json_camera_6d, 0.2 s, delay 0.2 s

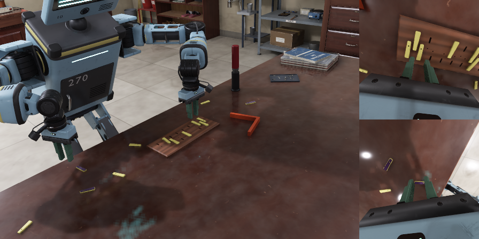R -393 129 1163, 8 87 48, -93 -10 34, 26. L 57 -23 1435, 8 87 48, -70 39 -59, 26. Base. Camera 731, -8 -87 -48
{"right": {"position": [-0.393, 0.129, 1.163], "rotation": [-0.348, 0.476, -0.808, -0.934, -0.104, 0.341], "gripper": 0.026}, "left": {"position": [0.057, -0.023, 1.435], "rotation": [0.708, 0.290, -0.644, -0.701, 0.393, -0.595], "gripper": 0.026}, "base": [0.000, 0.000, 0.000]}

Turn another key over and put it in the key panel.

{"right": {"position": [-0.376, 0.134, 1.185], "rotation": [0.274, 0.443, -0.854, -0.959, 0.198, -0.205], "gripper": 0.026}, "left": {"position": [0.057, -0.023, 1.435], "rotation": [0.709, 0.290, -0.643, -0.701, 0.393, -0.595], "gripper": 0.026}, "base": [0.000, 0.000, 0.000]}
